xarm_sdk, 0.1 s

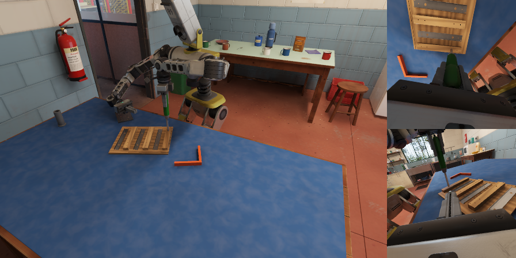R 409 -130 96, -17 98 -5, 99 17 0, 2. L 338 98 203, 1 0 -100, -80 -60 -1, 28. Base. Camera 977 959 734, -59 -60 -55, -71 70 -1
right.set_servo_cartesian([408.6, -129.6, 95.7, -179.4, -87.4, 99.2])
right.set_gripper_position(14)
left.set_servo_cartesian([338.3, 97.7, 203.0, -179.6, 0.0, -53.4])
left.set_gripper_position(214)
base.move(0.0, 0.0, 0.0)

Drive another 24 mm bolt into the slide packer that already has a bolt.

right.set_servo_cartesian([408.2, -129.8, 96.0, -180.7, -87.4, 100.5])
right.set_gripper_position(0)
left.set_servo_cartesian([338.0, 97.6, 209.6, -179.5, 0.0, -53.3])
left.set_gripper_position(0)
